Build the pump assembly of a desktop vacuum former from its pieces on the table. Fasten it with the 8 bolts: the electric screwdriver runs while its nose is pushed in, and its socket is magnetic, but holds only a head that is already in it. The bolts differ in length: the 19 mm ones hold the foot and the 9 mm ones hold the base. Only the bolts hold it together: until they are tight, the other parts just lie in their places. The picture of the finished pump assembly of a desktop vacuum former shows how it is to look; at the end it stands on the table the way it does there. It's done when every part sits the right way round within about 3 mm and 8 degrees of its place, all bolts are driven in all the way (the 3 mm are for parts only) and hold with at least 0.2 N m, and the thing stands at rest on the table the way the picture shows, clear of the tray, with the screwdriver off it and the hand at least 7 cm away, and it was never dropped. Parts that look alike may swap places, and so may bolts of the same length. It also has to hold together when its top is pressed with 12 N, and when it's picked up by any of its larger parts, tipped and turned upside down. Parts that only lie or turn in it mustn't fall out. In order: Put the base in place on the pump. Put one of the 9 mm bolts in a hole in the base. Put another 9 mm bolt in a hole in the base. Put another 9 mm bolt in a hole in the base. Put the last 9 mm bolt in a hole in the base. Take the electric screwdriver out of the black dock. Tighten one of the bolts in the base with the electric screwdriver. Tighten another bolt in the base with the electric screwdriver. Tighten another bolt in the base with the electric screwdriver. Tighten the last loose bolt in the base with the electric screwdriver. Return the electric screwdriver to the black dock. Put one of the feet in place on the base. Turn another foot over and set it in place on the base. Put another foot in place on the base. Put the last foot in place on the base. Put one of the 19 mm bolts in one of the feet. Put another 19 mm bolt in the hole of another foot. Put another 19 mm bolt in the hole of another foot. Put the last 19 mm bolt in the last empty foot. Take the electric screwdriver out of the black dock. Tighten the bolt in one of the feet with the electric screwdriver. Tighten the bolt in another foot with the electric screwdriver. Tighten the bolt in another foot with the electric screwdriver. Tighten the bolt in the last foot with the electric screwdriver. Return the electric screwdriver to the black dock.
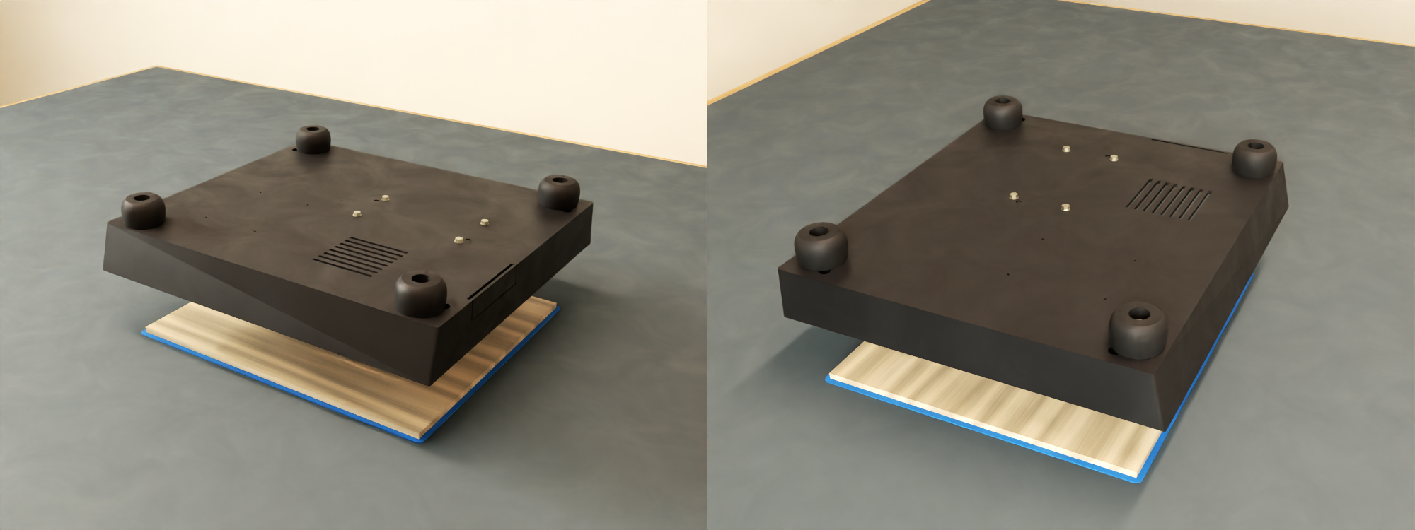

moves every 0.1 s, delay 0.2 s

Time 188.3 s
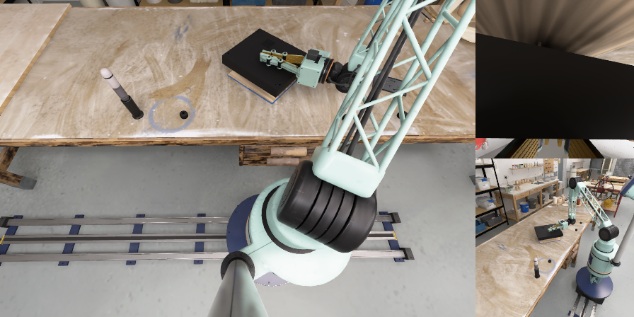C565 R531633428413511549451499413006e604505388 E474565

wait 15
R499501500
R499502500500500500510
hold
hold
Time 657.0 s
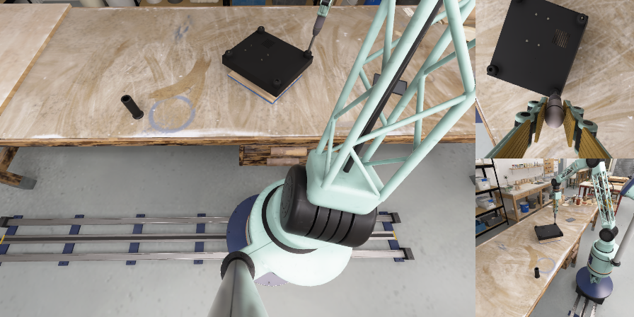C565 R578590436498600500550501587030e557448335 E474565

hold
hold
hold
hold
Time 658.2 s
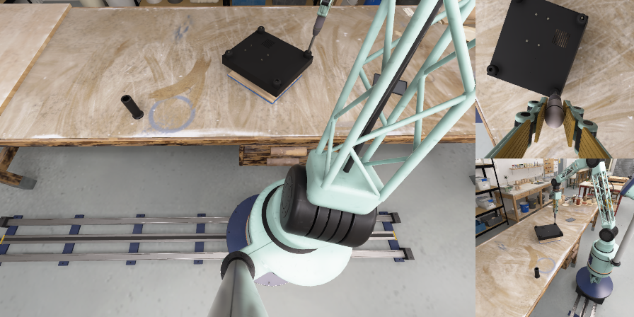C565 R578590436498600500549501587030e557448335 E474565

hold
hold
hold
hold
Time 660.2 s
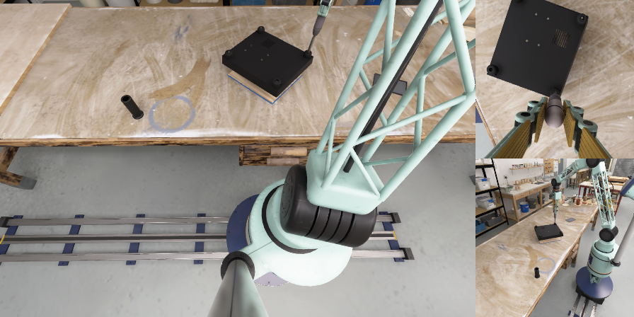C565 R578589436498600500550501587030e557448335 E474565

R482474516
R472481526
R464493534
R459500538
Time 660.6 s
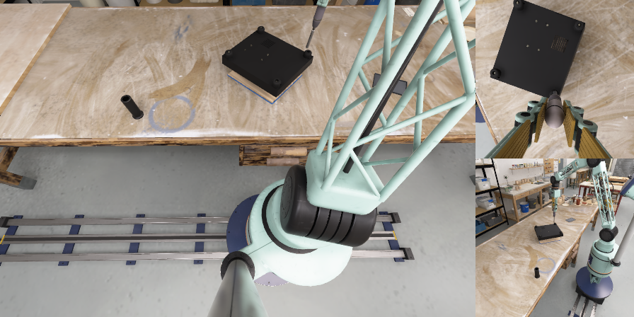C565 R575582439499600500550501587030e555448334 E474565

R458501538
R458501537
R458501535
R458501534
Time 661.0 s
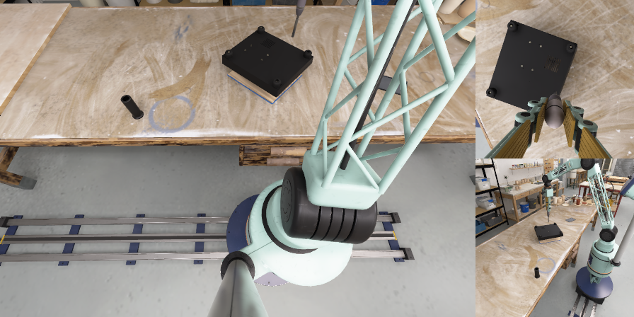C565 R559580454500600498550502587030e549453346 E474565

R460501534
R463502533
R469502529
R476503523
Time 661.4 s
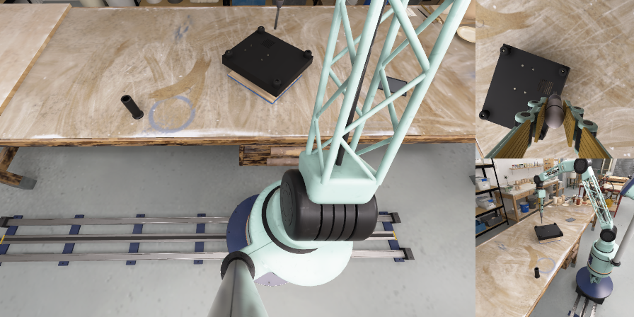C565 R541581469500600499550502587030e542460357 E474565

R483505515
R491508507
R497509502
R500505500
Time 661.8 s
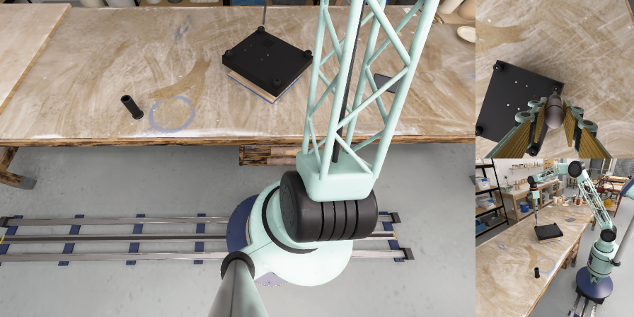C565 R530582479499600499549502587030e537466366 E474565

hold
hold
hold
hold
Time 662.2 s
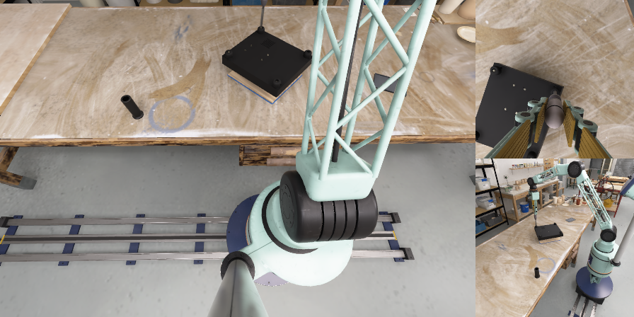C565 R529585479498600500549501587030e537467366 E474565

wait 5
R501500500
R502501500
hold
hold
hold
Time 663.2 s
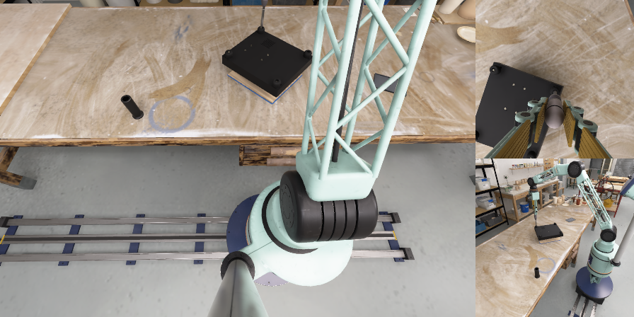C565 R530585479498600500549501587030e537467367 E474565

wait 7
R500501500
R500503500
R500505500
R500505500
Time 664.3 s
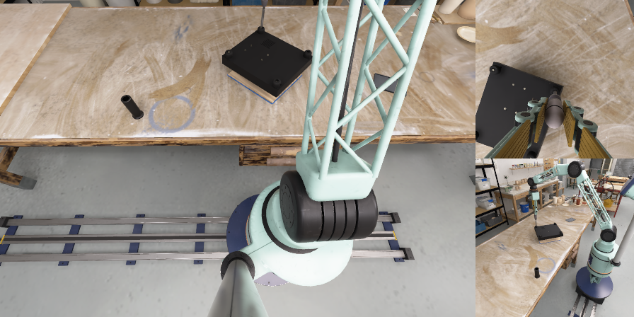C565 R530586479498600500549501587030e537467367 E474565

R500506500
R500505500
hold
hold
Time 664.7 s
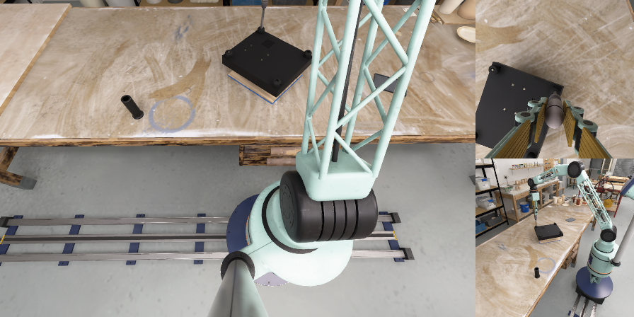C565 R530587480498600500549501587030e537467367 E474565

R500504500
R500503500
R500504500
hold
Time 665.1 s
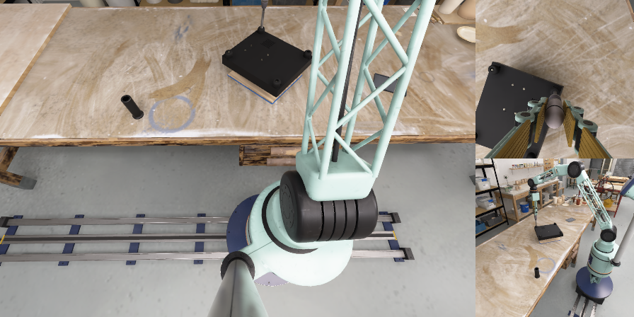C565 R530587479498600500549501587030e537467367 E474565

hold
hold
R500504500
hold
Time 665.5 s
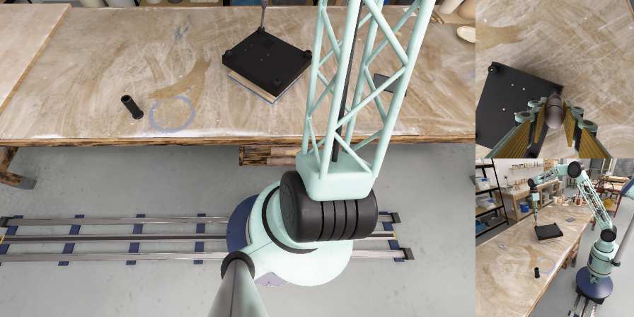C565 R530588479498600500549501587030e537467367 E474565

hold
R500504500
hold
hold
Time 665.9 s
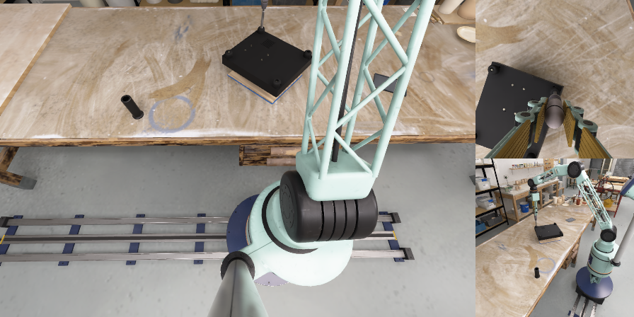C565 R530588480498600500549501587030e537467367 E474565

hold
R500504500
hold
hold
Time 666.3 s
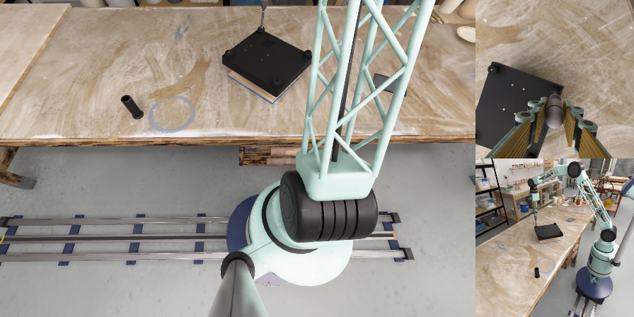C565 R530588480498600500549501587030e537467368 E474565

R500504499
hold
R500504500
hold
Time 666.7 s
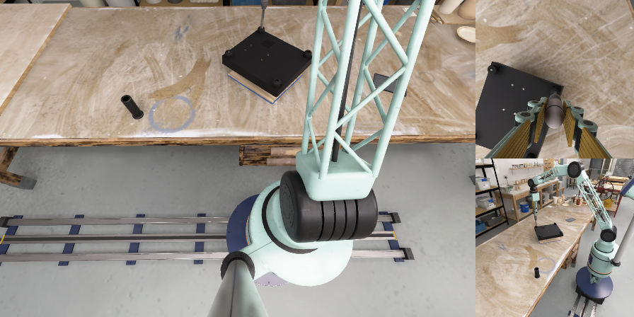C565 R530588479498600500549501587030e537467367 E474565

R500505500
hold
hold
hold
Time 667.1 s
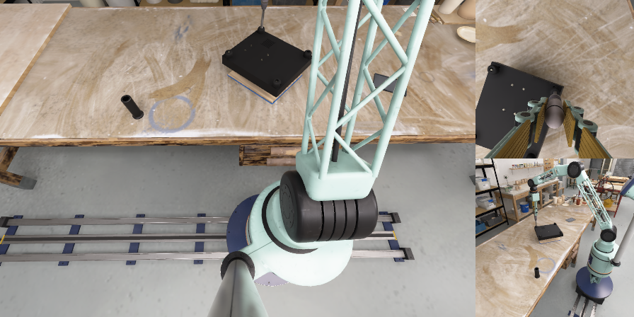C565 R530588480498600500549501587030e537467368 E474565

hold
R500505500
hold
hold
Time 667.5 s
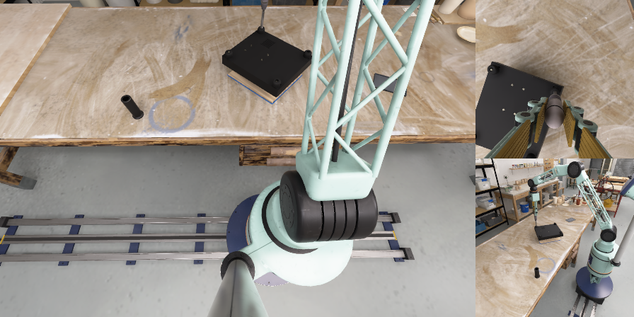C565 R530589480498600500549501587030e537467368 E474565

hold
R500505499
hold
hold
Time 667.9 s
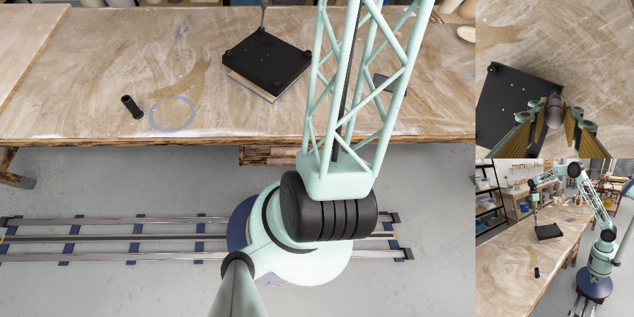C565 R530589480498600500549501587030e537468368 E474565

hold
hold
R500504500
hold
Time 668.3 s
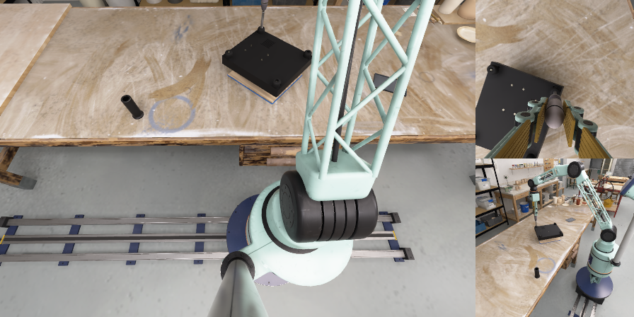C565 R530589479498600500549501587030e537467368 E474565

hold
hold
hold
hold
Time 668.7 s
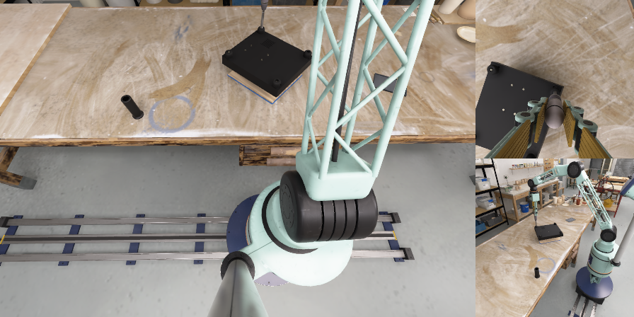C565 R530589480498600500549501587030e537468368 E474565

hold
hold
R500505500
hold
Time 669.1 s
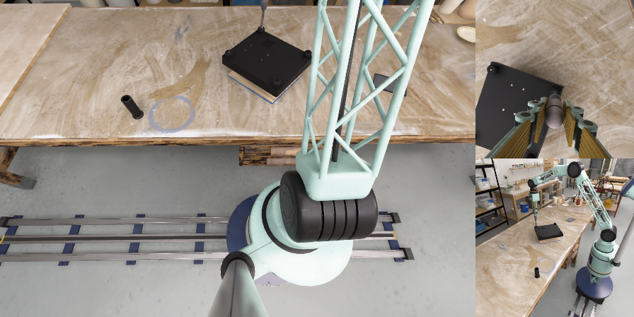C565 R530589480498600500549501587030e537467368 E474565

R500504500
hold
R500504499
hold
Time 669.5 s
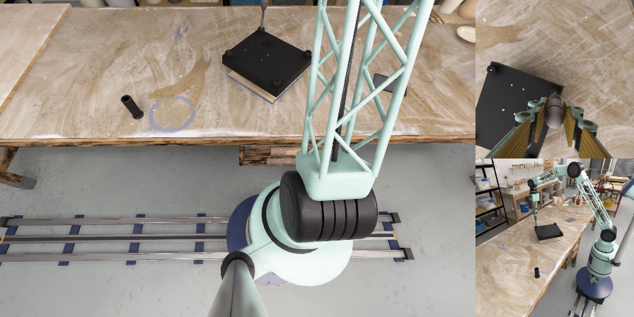C565 R530589480498600500549501587030e537468368 E474565

hold
R500505500
hold
hold
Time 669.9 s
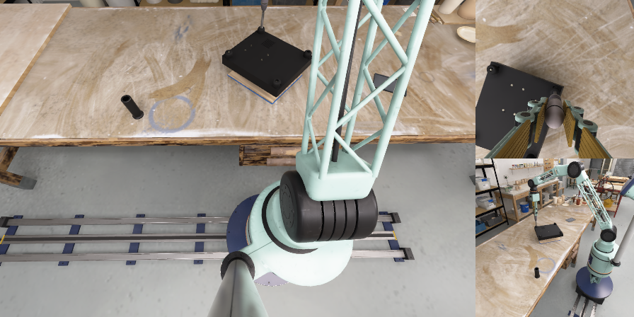C565 R530589479498600500549501587030e537467368 E474565

hold
hold
hold
hold
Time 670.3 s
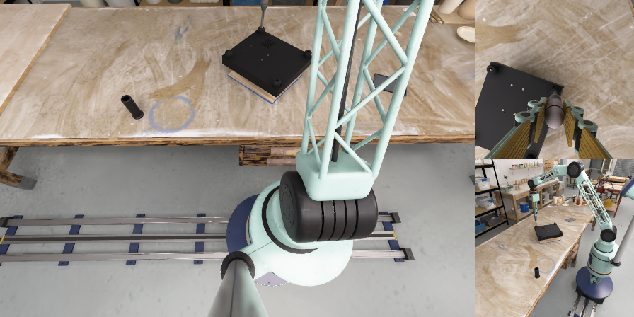C565 R530589480498600500549501587030e537468368 E474565

hold
hold
hold
hold
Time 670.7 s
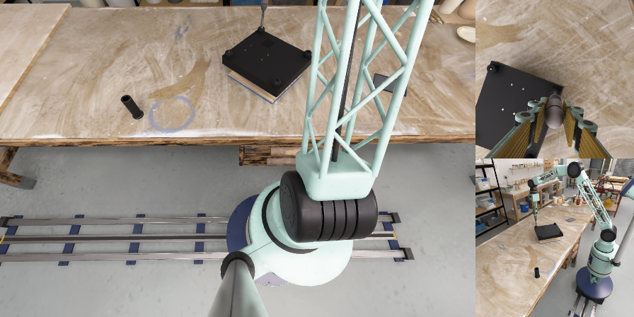C565 R530589480498600500549501587030e537468368 E474565

hold
hold
hold
hold
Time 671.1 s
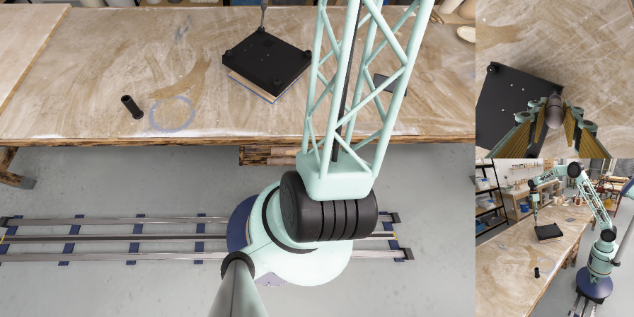C565 R530590480498600500549501587030e537468368 E474565

hold
hold
hold
hold
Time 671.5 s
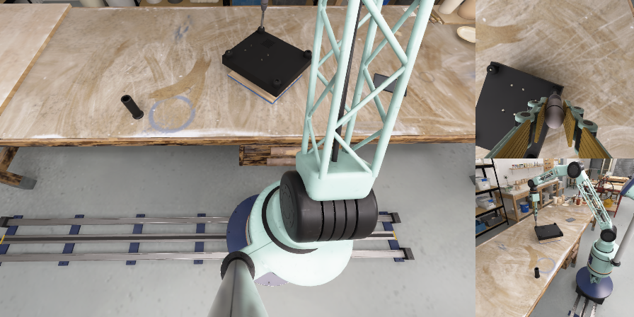C565 R530590480498600500549501587030e537468368 E474565

hold
hold
R500502500
R500496500
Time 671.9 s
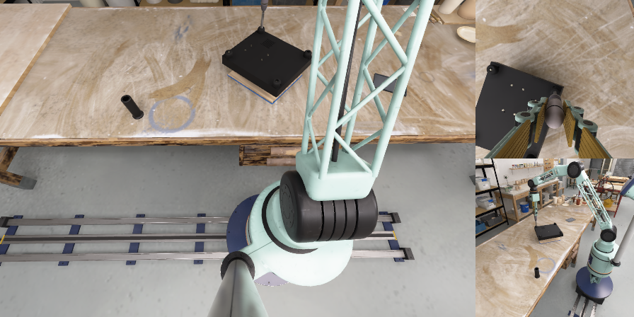C565 R530590480498600500549501587030e537468368 E474565

R498488497
R492479490
R482471480
R472480469
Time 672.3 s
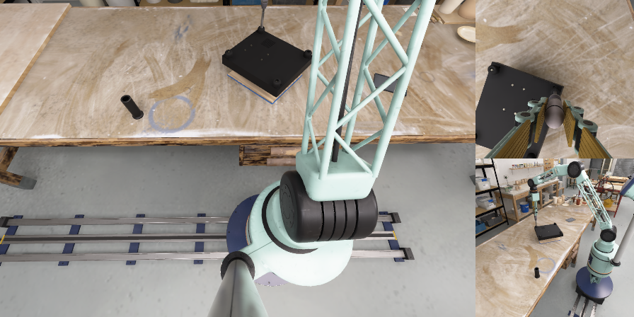C565 R530587479499600500550500587030e537467367 E474565

R465492462
R463498459
R463499458
R463499458
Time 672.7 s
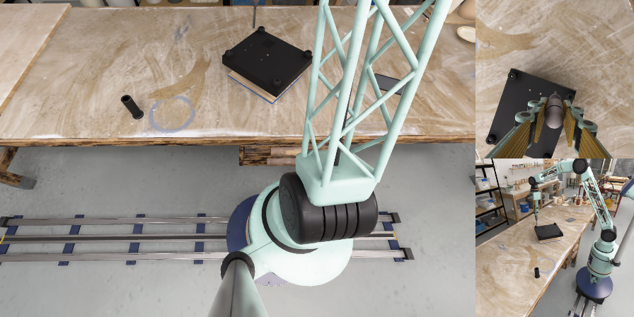C565 R517580466499600501550499587030e533459355 E474565

R463500458
R465500460
R469500464
R476501472
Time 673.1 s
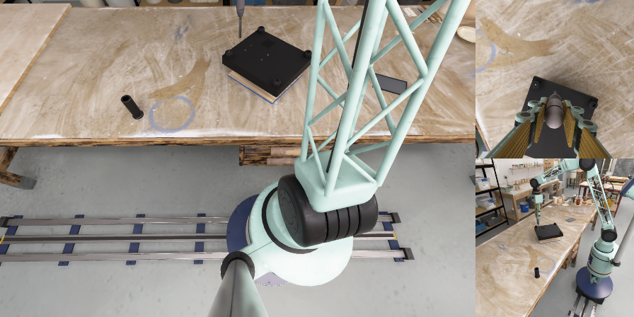C565 R502581448499600502550499587030e527452342 E474565

R483504480
R490508490
R496509496
R500507499
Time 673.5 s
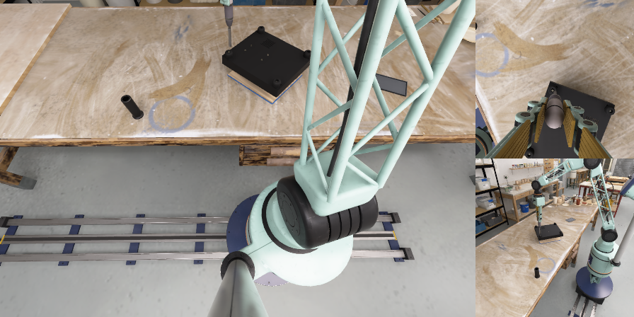C565 R493582437499600501550500587030e523448334 E474565

hold
hold
hold
hold
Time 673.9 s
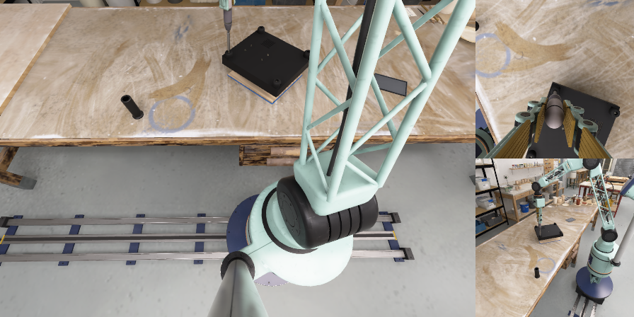C565 R492585437498600500549501587030e523449335 E474565

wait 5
R499502501
R498504501
hold
hold
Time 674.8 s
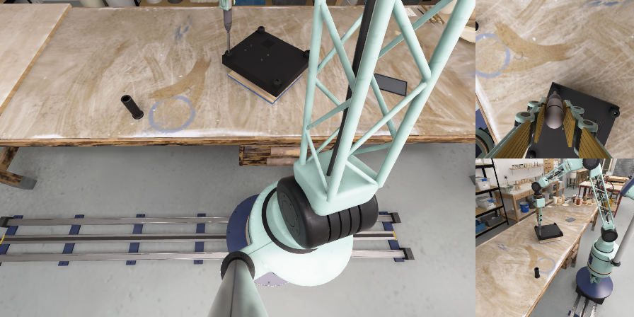C565 R492585437498600500550501587030e523449335 E474565

R500499500
hold
hold
hold
hold
